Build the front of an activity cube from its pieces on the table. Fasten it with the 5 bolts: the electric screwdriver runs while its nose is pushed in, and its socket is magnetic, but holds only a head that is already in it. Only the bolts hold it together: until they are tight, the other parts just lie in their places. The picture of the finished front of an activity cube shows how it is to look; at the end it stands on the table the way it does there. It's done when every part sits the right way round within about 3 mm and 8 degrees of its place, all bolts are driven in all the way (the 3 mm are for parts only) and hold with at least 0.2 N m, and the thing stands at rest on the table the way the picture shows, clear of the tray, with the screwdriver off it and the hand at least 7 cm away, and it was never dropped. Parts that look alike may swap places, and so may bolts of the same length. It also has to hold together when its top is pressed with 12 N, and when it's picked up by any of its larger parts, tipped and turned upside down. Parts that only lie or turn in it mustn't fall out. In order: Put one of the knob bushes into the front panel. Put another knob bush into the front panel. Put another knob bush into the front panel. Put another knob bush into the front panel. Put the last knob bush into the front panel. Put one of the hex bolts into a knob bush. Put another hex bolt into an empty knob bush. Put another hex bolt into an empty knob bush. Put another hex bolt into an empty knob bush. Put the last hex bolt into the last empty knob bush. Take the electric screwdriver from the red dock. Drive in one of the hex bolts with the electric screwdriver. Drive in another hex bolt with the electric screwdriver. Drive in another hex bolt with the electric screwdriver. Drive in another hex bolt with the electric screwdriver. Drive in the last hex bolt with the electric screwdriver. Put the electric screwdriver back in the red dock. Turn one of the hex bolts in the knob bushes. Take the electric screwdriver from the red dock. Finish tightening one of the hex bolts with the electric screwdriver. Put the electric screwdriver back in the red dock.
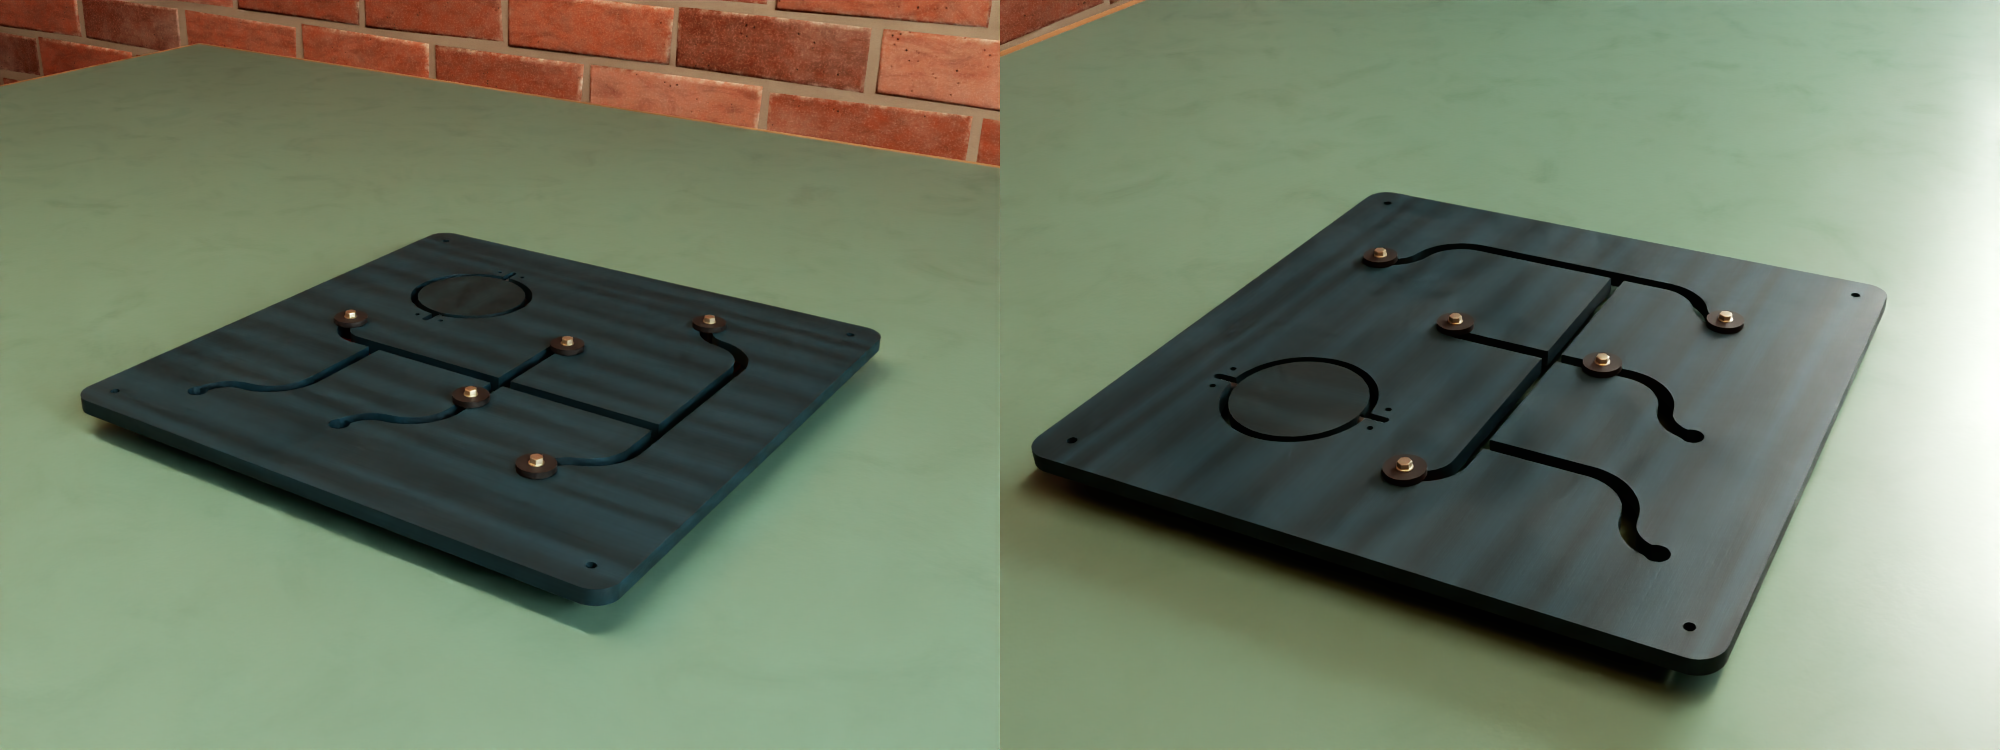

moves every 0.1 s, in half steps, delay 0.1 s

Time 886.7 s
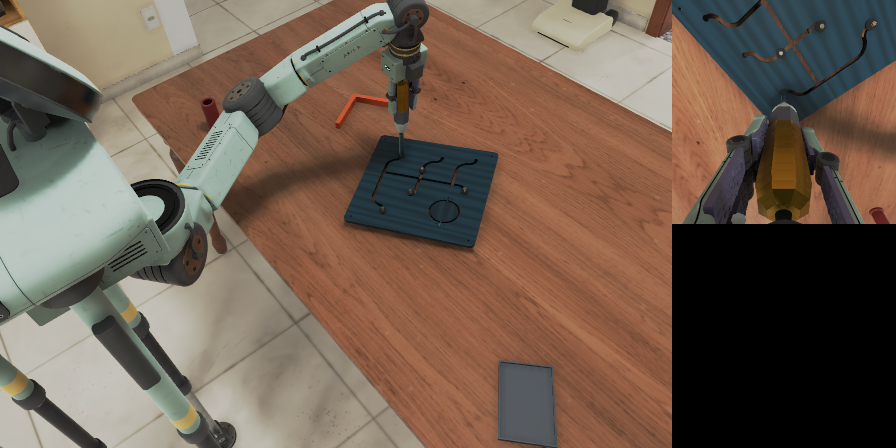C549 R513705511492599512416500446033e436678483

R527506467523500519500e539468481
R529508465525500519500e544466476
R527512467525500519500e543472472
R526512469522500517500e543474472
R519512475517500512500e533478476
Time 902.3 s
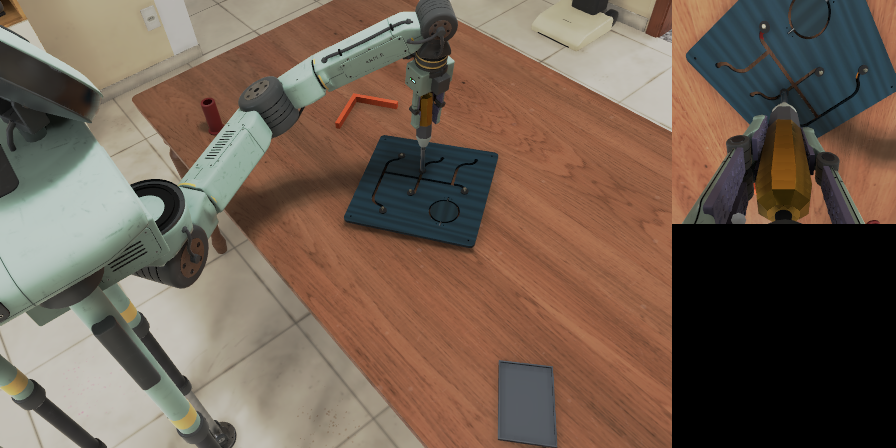C549 R524705497491599510416498446033e446674478

R534506470520500524500e563464453
R536510469520500524500e569472443
R534512470519500522500e566478440
R531514472517500521500e562482441
R526512478514500517500e552488447
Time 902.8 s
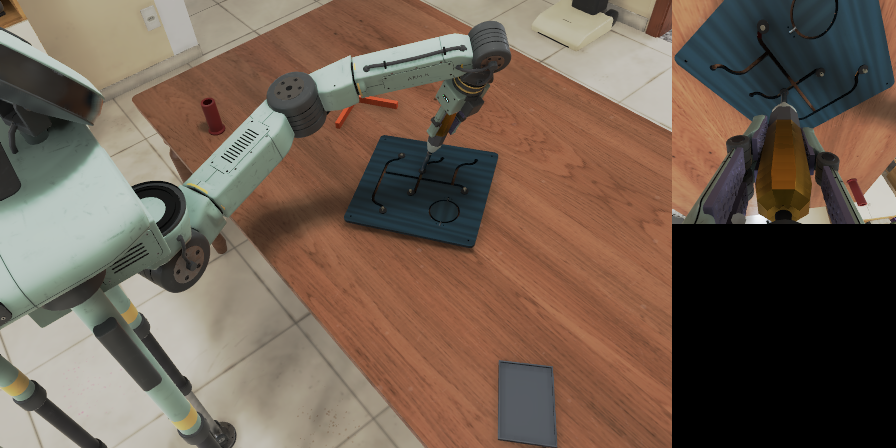C549 R534707489468590530417489445033e466665461

R519510485509500512500
R512502491506500507500e522496472
R508492492
R508476492499500496500e503480487
R511458487494500491500
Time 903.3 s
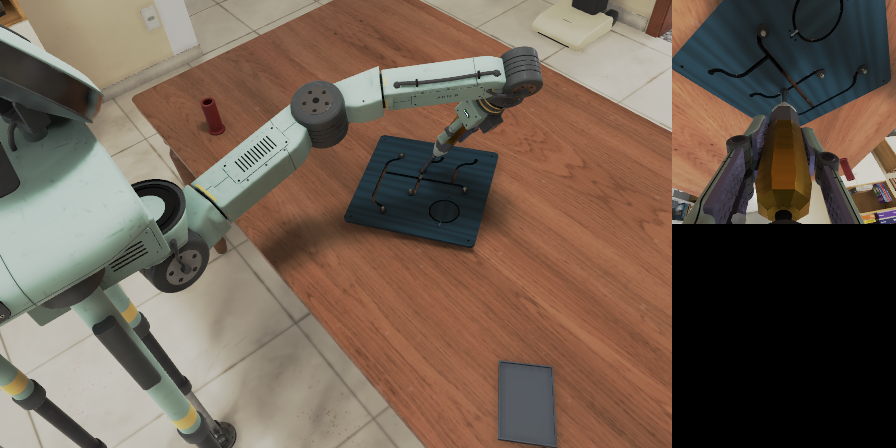C549 R538708486461585536418486444033e473663454

R515454484489500486500e496470491
R515462484483500481500
R513476487483500477500
R515482484480500476500
R515486484478500474500
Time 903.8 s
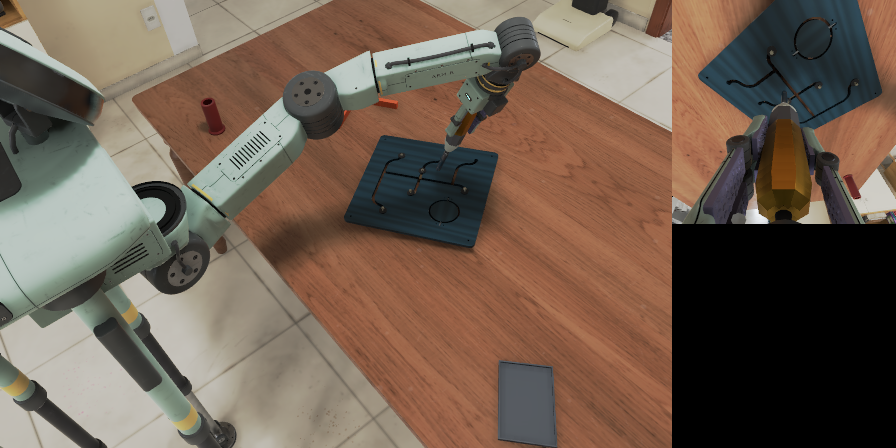C549 R542700482475594525416492446033e468657457

R513492487480500476500
R512500489483500477500
R508512490486500485500e473506527
R505516493492500492500
R501510496
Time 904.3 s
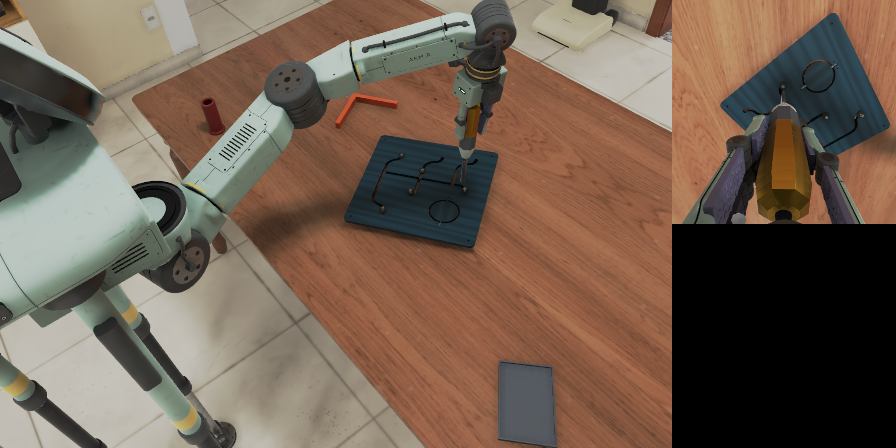C549 R545700479493599510416499446033e462658463

R500502500500500498500
hold
hold
hold
hold
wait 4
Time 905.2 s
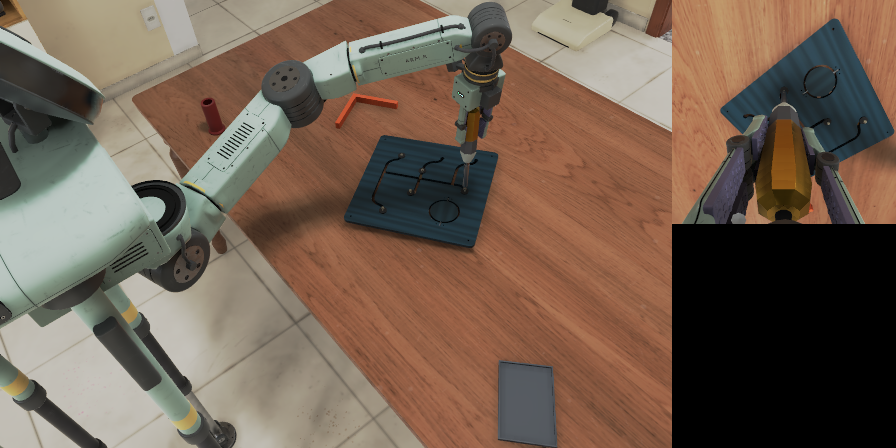C549 R545701478495599509416500446033e460659465

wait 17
R500502498
R500506498
R500506498
hold
R500500500
R500500500
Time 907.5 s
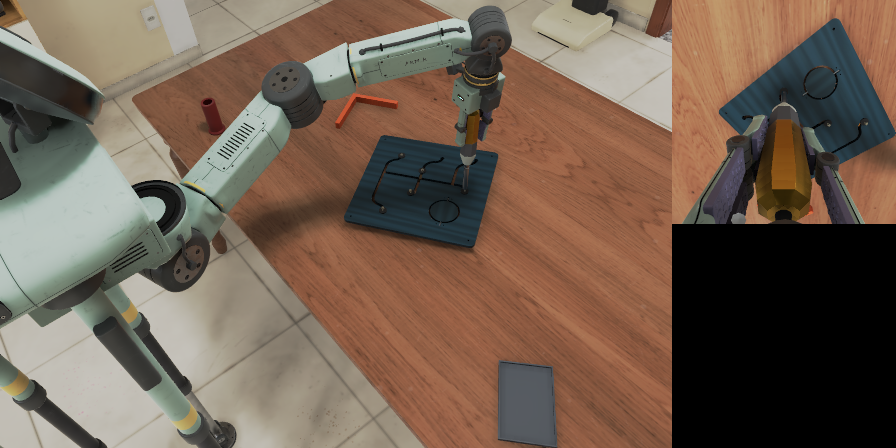C549 R545703478494599509416500446033e460659465

R500502500
hold
hold
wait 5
Re517570504
hold
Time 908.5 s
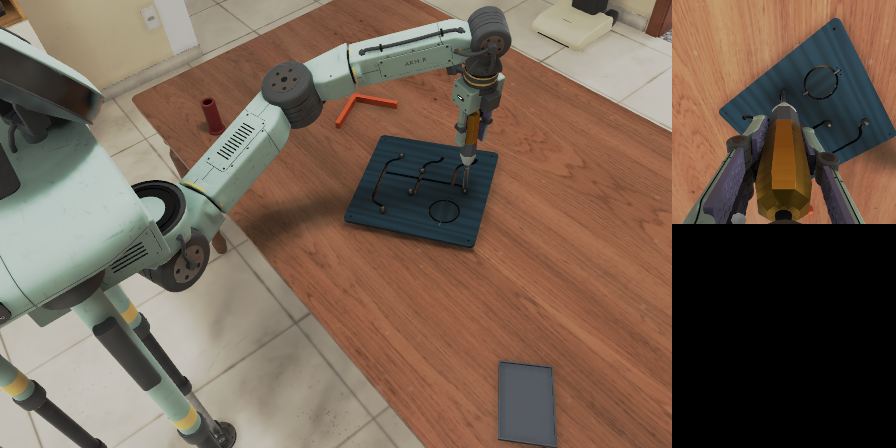C549 R545703478495599509415501447033e461664466

hold
hold
hold
hold
hold
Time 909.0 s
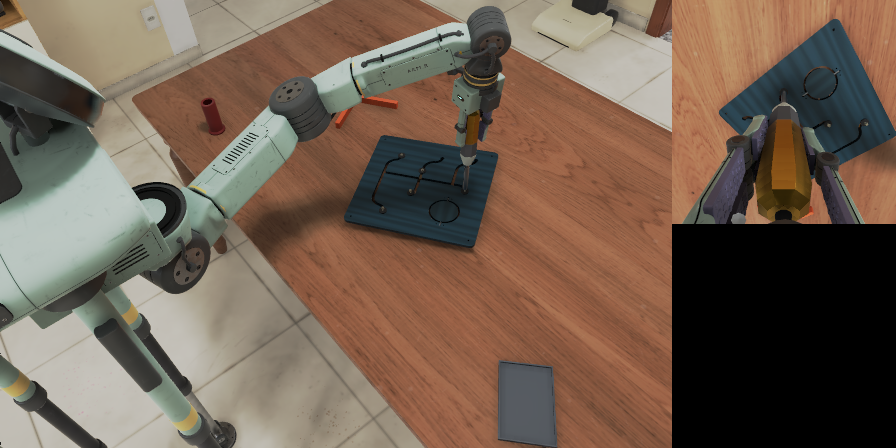C549 R545703478495599508416500446033e462668466

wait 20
R500504500
R500508500
R500508500
R500508500
hold
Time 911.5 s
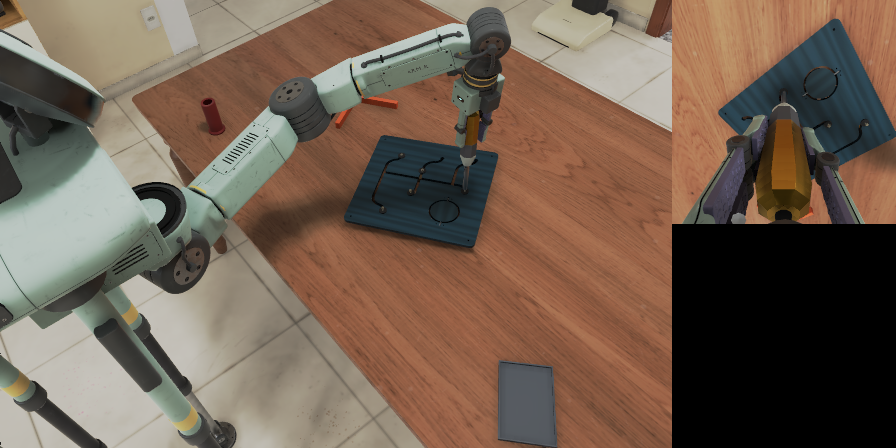C549 R545704478494599509416500446033e462669466

R502510502
hold
hold
R500510500
hold
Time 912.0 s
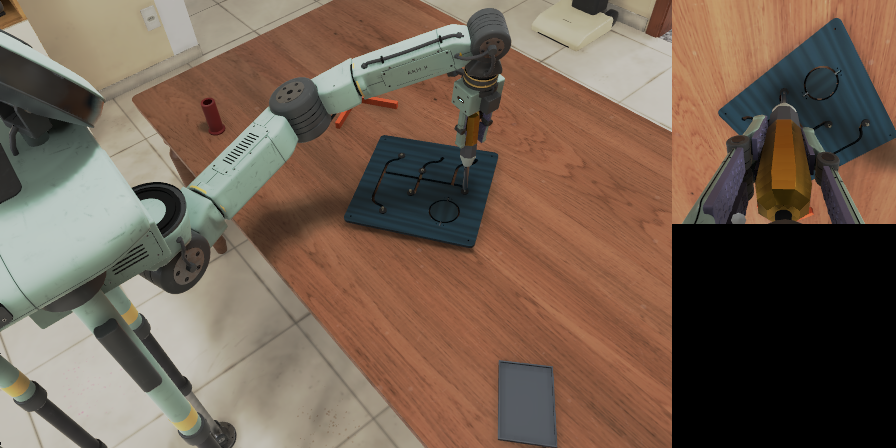C549 R545704478495599509416500446033e462669466

R500510500
hold
R500508500
R502510502
hold
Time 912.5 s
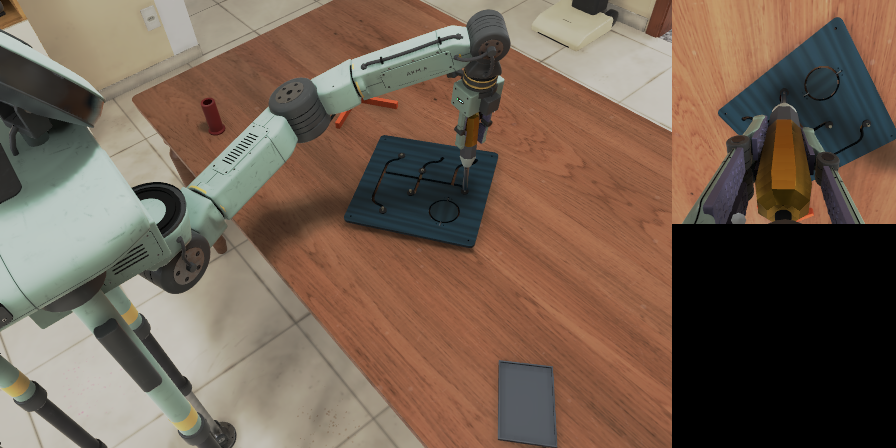C549 R545705478495599509416500446033e462669466

R500510500
hold
hold
R502510500
hold
